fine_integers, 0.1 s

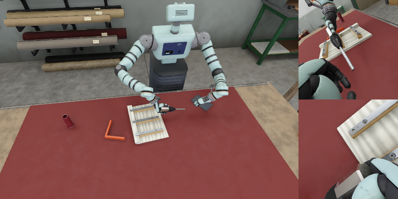R 587 -137 102, -6 93 -36, 39 -31 -87, 27, tips 13 20 104, 17 60 105, 4 59 105. L 556 96 75, -25 -12 -96, -27 96 -5, 2, tips 14 -29 91, 15 -50 91, 5 -36 62. Base. Camera 1255 -362 981, -66 10 -75, 13 99 1
58667,-13677,10156,-18955,-4298,-2052,2662,1284,2019,10412,1747,5962,10532,369,5920,10459,55612,9568,7476,3759,-28470,1248,185,1441,-2880,9085,1507,-5022,9149,531,-3629,6210,0,0,0

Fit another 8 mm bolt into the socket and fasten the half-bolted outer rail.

58655,-13706,10238,-18941,-4297,-2055,1206,1576,4104,9786,1654,4065,9934,410,5338,10312,54894,10260,7509,1619,-28623,1072,176,1433,-2887,9087,1493,-4996,9135,528,-3633,6180,1,7,0
